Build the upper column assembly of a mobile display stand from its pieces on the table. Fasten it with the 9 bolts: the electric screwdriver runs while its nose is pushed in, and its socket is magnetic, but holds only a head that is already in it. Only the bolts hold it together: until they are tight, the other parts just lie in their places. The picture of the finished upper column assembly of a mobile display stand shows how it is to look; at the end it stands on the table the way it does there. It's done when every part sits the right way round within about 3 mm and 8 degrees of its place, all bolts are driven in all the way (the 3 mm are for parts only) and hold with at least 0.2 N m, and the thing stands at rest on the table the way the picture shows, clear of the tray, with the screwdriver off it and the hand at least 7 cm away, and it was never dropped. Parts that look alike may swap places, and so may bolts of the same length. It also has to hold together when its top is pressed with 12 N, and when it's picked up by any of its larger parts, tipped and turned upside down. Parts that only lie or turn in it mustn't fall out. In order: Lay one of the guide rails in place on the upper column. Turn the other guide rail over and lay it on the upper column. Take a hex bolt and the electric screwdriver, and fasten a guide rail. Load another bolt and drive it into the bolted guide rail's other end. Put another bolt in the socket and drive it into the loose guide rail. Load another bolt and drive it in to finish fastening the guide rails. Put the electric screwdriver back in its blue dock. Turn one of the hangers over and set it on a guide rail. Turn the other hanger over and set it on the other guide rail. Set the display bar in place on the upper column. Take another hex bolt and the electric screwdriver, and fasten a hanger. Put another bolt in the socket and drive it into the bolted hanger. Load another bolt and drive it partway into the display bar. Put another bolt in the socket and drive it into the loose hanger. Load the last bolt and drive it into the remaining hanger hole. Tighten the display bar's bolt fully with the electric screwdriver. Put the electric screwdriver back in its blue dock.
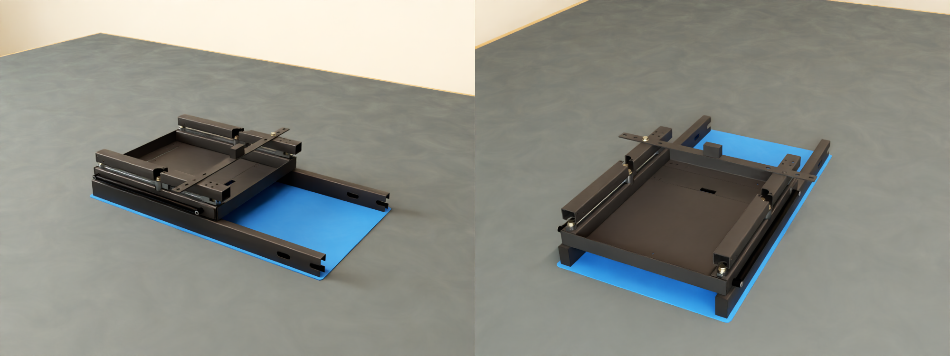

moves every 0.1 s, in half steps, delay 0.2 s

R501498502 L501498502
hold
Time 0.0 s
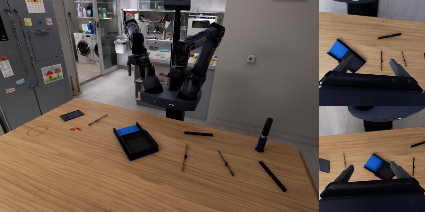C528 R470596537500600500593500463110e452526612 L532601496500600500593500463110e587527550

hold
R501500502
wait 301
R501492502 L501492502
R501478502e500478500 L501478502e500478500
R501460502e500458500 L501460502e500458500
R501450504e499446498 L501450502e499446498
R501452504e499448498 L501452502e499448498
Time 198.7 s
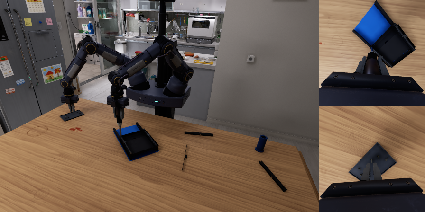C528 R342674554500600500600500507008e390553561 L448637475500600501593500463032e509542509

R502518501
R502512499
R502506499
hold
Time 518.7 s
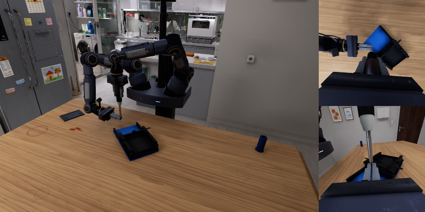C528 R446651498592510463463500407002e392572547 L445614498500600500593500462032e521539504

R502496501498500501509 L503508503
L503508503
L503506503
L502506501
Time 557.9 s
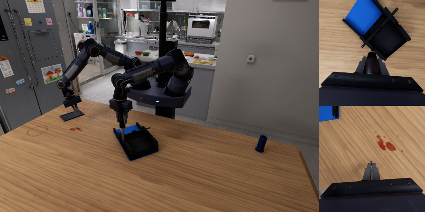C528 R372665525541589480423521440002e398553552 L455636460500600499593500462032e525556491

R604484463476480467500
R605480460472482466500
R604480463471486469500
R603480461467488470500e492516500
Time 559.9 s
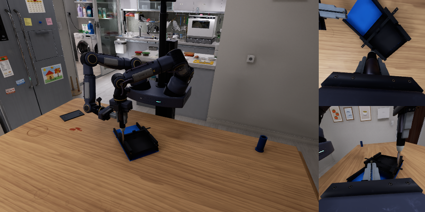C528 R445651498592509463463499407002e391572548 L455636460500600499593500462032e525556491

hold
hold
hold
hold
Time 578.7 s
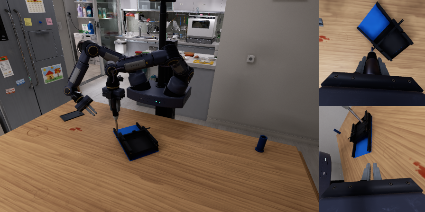C528 R396658518571562468430559459007e395555554 L444624471500600500593500462032e518551496

R398516543554550522500
R402512542548552524500
R402510544542556526500
R400510542537560529500
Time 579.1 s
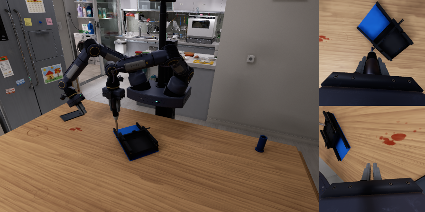C528 R375661526550583476416554509007e398554551 L444624471500600500593500462032e518551496

R398512545533562530500
R402512544531560531500e508528471
R410514542527556530500
R419518537525552528500
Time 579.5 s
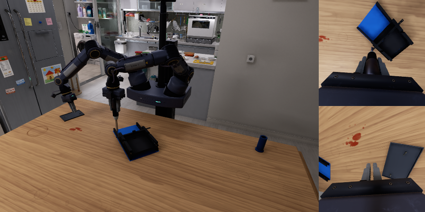C528 R354664535525596485422529556007e399557547 L444624471500600500593500462032e518551496

R438528530519540522500
R462534519512524513500
R484534511506512507500
R497524505
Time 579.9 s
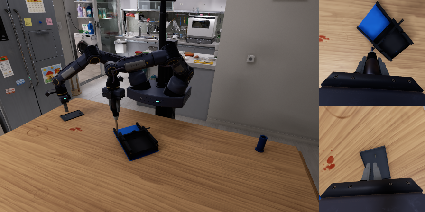C528 R335669543502600498447503584007e399567542 L444624471500600500593500462032e518551496

R504514501
hold
hold
hold
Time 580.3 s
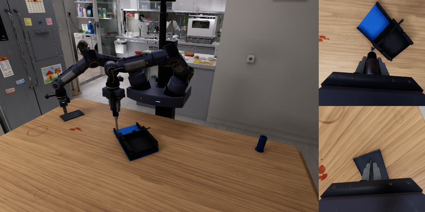C528 R334674544501600500449500586007e398569541 L444624471500600500593500462032e518551496

hold
hold
hold
hold
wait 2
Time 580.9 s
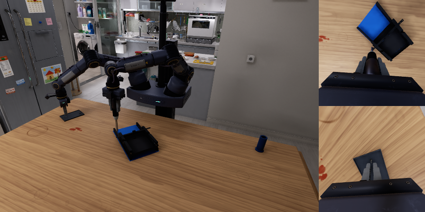C528 R334674544501600500449500586007e398569541 L444624471500600500593500462032e518551496

hold
hold
hold
hold
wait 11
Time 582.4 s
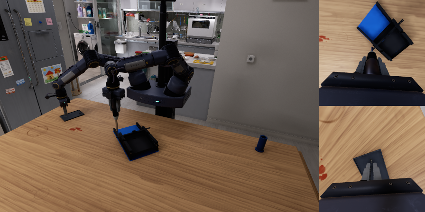C528 R334674544501600500449500586007e398569541 L444624471500600500593500462032e518551496

hold
hold
hold
hold
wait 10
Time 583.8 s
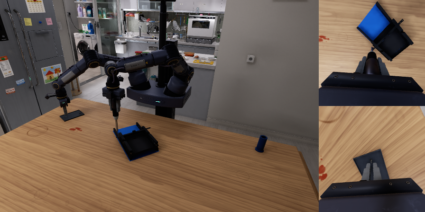C528 R334674544501600500449500586007e398569541 L444624471500600500593500462032e518551496

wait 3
R502502501
R502508499
R504516499
R504518501
R504518501
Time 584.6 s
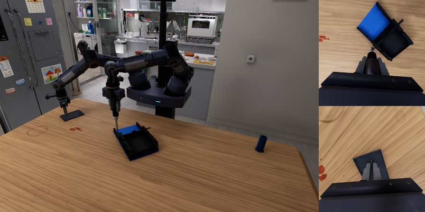C528 R334675544501600500449500586007e398570541 L444624471500600500593500462032e518551496

R502514501
R502510501
R502504501
hold
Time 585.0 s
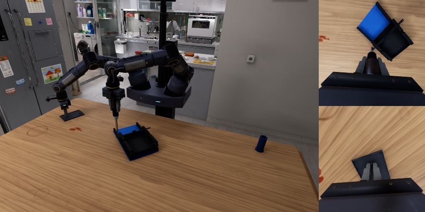C528 R334679544501600500449500586007e397573541 L444624471500600500593500462032e518551496

R502500499500500500493
hold
hold
hold
hold
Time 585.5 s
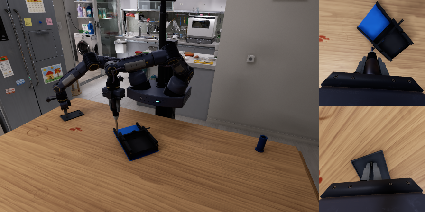C528 R334679544501600500449500586007e397573541 L444624471500600500593500462032e518551496

hold
hold
hold
hold
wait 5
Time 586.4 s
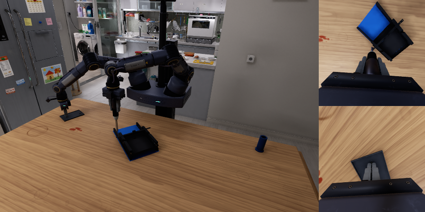C528 R334679544501600500449500586002e397573541 L444624471500600500593500462032e518551496

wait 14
R502498501500500500509
R502488501
R504476501
R512460499498496499500
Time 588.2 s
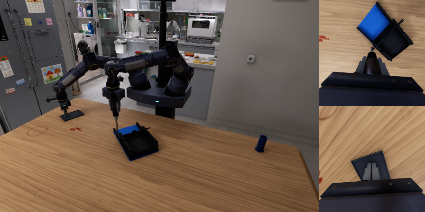C528 R334679544501600500449500586002e397573541 L444624471500600500593500462032e518551496

R525450493495488495500e515464502
R548454480488474487500
R572466469482460480509
R594476464476450473500
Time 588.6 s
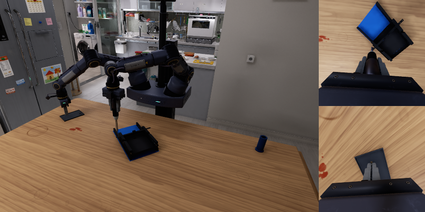C528 R337671542503600497444504583002e400565542 L444624471500600500593500462032e518551496

R606482462471444471500
R607486460471442471500
R610486457469440469500
R608486455465442472500e494492510
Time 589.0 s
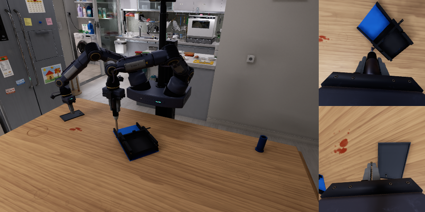C528 R354667536521597487424525561002e400558545 L444624471500600500593500462032e518551496

R607484458460446476500
R606482456454450477500
R608480455450452479500
R609478457448454479500
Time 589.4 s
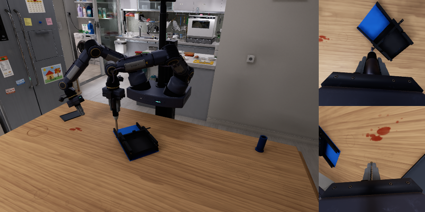C528 R378664526549584477415552511002e399554550 L444624471500600500593500462032e518551496

R609478457447456480500
R609480457445458480500
R607482458443462481500e486526496
R604480456439468484500
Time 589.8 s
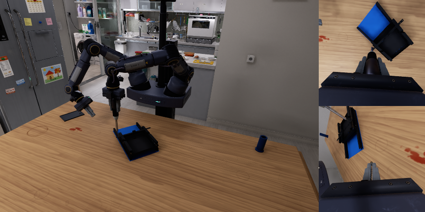C528 R398661518567568469425559469002e397554552 L444624471500600500593500462032e518551496

R604478455436472485500
R602476457434476485500
R603476459432480486500
R598478462436482487500
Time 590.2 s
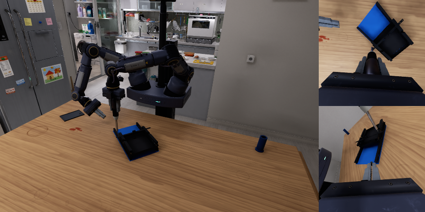C528 R422656507583541463447541426002e393561552 L444624471500600500593500462032e518551496

R593482468439482488500
R568486477454486492500
R548490485469492494500
R525494493484496496500
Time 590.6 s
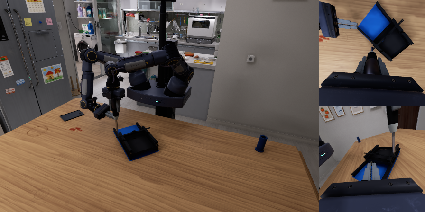C528 R441652500591515462460508409002e390571549 L444624471500600500593500462032e518551496

hold
hold
hold
hold
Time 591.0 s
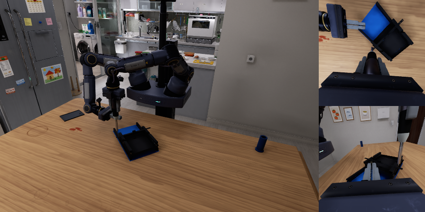C528 R445651498592509463463499407002e390573549 L444624471500600500593500462032e518551496

hold
hold
hold
hold
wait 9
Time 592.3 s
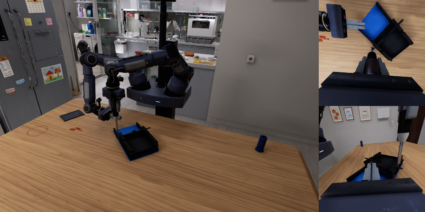C528 R445651498592509463463500407002e390573549 L444624471500600500593500462032e518551496

hold
hold
hold
hold
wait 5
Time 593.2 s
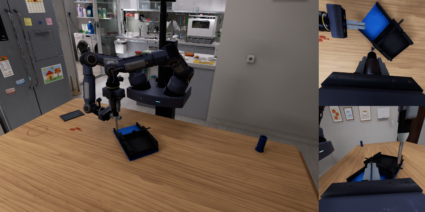C528 R445651498592509463463500407002e390573549 L444624471500600500593500462032e518551496

hold
hold
hold
hold
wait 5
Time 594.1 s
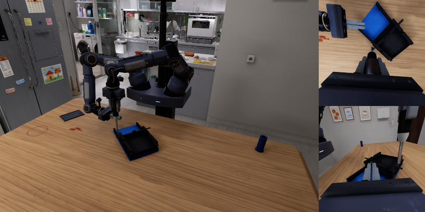C528 R445651498592509463463500407002e390573549 L444624471500600500593500462032e518551496

hold
hold
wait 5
L508498500
L517500495
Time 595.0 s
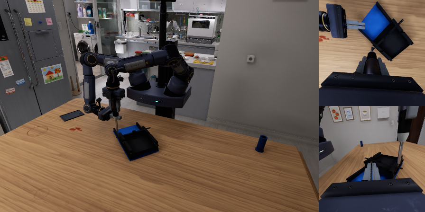C528 R445651498592509463463500407002e390573549 L444624471500600500593500462032e518551496

L527504492
L531506491
L526510495
L514514498
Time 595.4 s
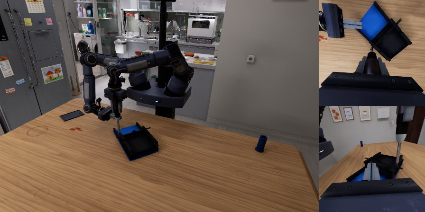C528 R445651498592509463463500407002e390573549 L448625470500600500593500462032e522550495

L505512503
L501506502
L502502501
L502500501
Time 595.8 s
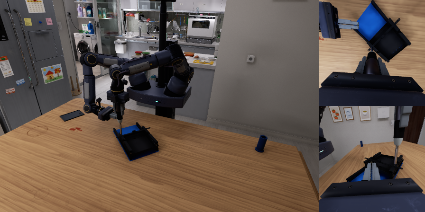C528 R445651498592509463463500407002e390573549 L450628470500600500593500462032e523551495

L502500501
L502500501
L502500501
L502500501
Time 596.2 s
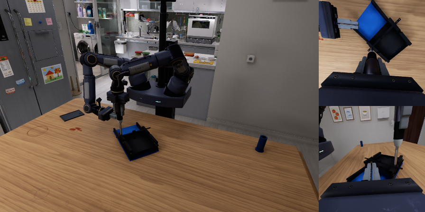C528 R445651498592509463463500407002e390573549 L450629469500600500593500462032e523551494

hold
hold
hold
hold
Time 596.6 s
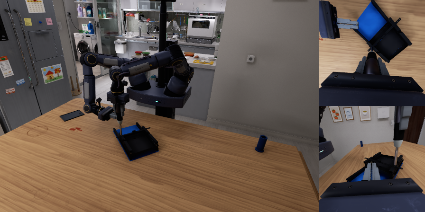C528 R445651498592509463463500407002e390573549 L450629469500600500593500462032e523551494

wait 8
L500498500
hold
L501498502
L502498501
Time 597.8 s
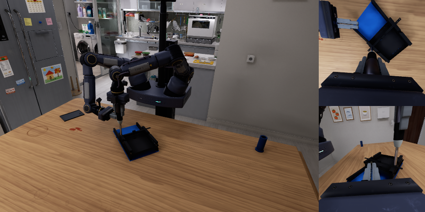C528 R445651498592509463463500407002e390573549 L450629469500600500593500462032e522551494

L502500501
hold
L502500501
L502500501
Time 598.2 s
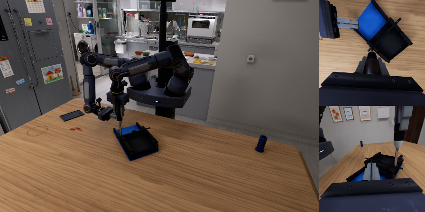C528 R445651498592509463463500407002e390573549 L450630469500600500593500462032e522551494

L502500501
L502500501
hold
hold
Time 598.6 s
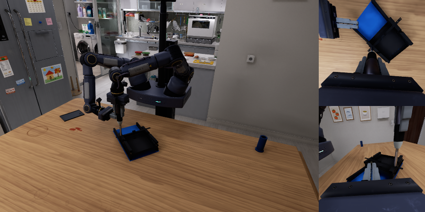C528 R445651498592509463463500407002e390573549 L450630469500600500593500462032e522552494

hold
hold
hold
hold
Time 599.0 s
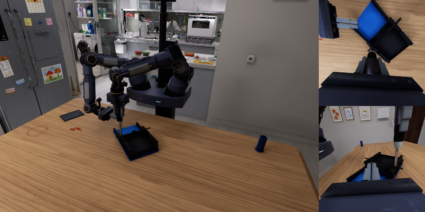C528 R445651498592509463463500407002e390573549 L450630469500600500593500462032e522552494

hold
hold
hold
L502502501
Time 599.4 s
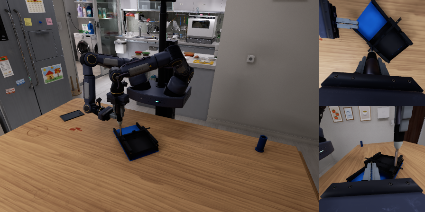C528 R445651498592509463463500407002e390573549 L450630469500600500593500462032e522552494

L502504501
hold
L502506501
hold
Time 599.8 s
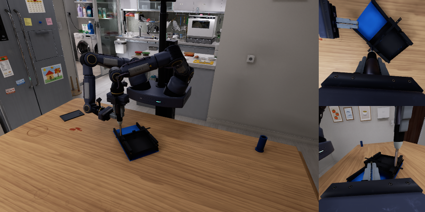C528 R445651498592509463463500407002e390573549 L450631469500600500593500462032e522552494

L502506501
hold
L502506501
L502506501
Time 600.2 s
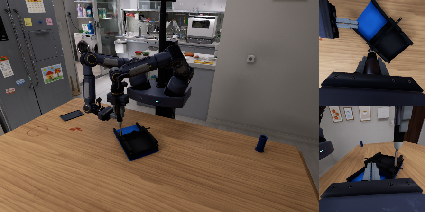C528 R445651498592509463463500407002e390573549 L450631469500600500593500462032e522552494

hold
L502506501
hold
L502508501
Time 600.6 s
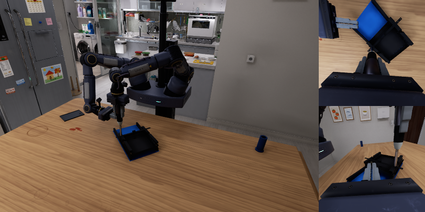C528 R445651498592509463463500407002e390573549 L450631469500600500593500462032e522552494

hold
hold
hold
hold
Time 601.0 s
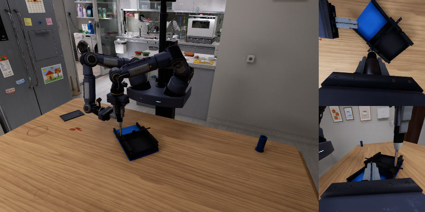C528 R445651498592509463463500407002e390573549 L450631469500600500593500462032e522552494

hold
hold
hold
hold
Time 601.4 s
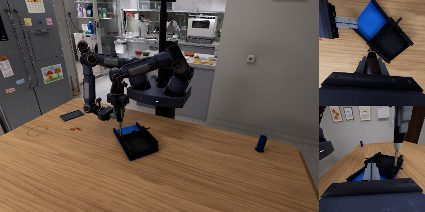C528 R445651498592509463463500407002e390573549 L450631469500600500593500462032e522552494

hold
hold
hold
hold
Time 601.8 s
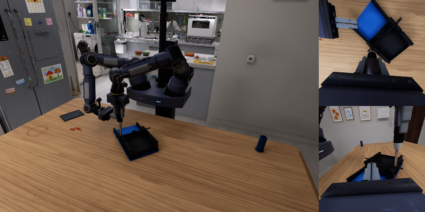C528 R445651498592509463463500407002e390573549 L450631469500600500593500462032e522552494

hold
L502504501
L502496501
L502488501
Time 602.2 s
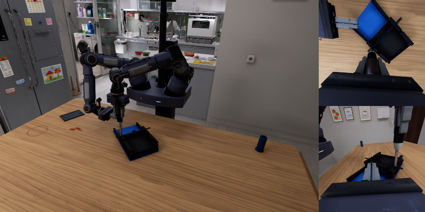C528 R445651498592509463463500407002e390573549 L450632469500600500593500462032e522552494

L502472506
L501452510
L501442525
L497442542
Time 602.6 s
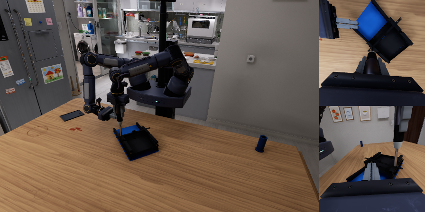C528 R445652498592509463463500407002e390573549 L450628470500600500593500462032e523550495

L497440563
L498444573
L501454577
L501464572e507476519
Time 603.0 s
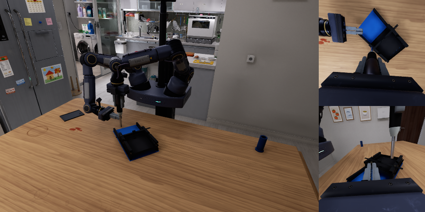C528 R445651498592509463463500407002e390573549 L449617479500600499593500462032e524542501

L501482562
L499498548
L499506534
L500506523
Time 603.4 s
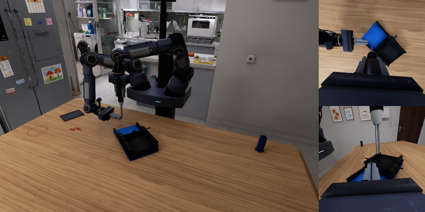C528 R445651498592509463463500407002e390573549 L449611493500600499593500462032e525537504

hold
hold
L502498501
hold
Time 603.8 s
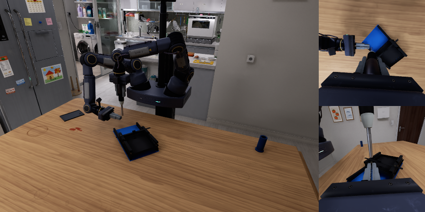C528 R445651498592509463463500407002e390573549 L448613497500600500593500462032e525537505

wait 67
L497496503
L491498505
L486500508
L484502511
